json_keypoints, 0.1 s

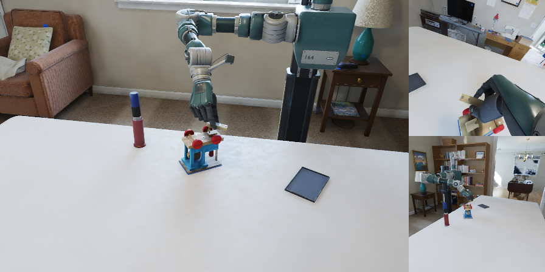R 493 -343 168, 8 35 -93, 99 -11 5, 7, tips 16 32 124, 16 61 125, 7 45 63, -10 43 56, -22 41 51. Base. Camera 1397 -248 662, -85 -12 -51, -15 99 1
{"arm": {"points": [483.1, -385.4, 280.2, 479.6, -341.9, 167.6, 506.0, -344.8, 168.8], "thumb": [16.0, 31.8, 124.2], "index": [16.0, 61.4, 125.3], "middle": [6.8, 45.3, 62.7], "ring": [-10.0, 42.9, 56.0], "little": [-21.7, 41.5, 51.2]}, "base": [0.0, 0.0, 0.000]}

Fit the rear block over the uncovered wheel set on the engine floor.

{"arm": {"points": [490.6, -402.8, 279.9, 485.4, -357.0, 168.6, 505.4, -356.6, 169.7], "thumb": [16.7, 44.8, 120.6], "index": [17.8, 48.7, 121.3], "middle": [6.8, 45.4, 62.7], "ring": [-10.1, 43.2, 55.7], "little": [-21.0, 40.7, 51.5]}}
